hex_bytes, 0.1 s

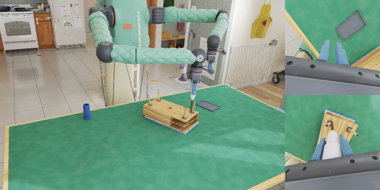R 308 546 1262, -2 100 1, -13 0 -99, 35. L 488 534 1610, 0 100 0, -21 0 -98, 17. Base. Camera 766, 1 42 91, 100 -2 0

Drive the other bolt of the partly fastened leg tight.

7E17A87D57F67F96EEFF67FD7FD7FD800800800D85800800800
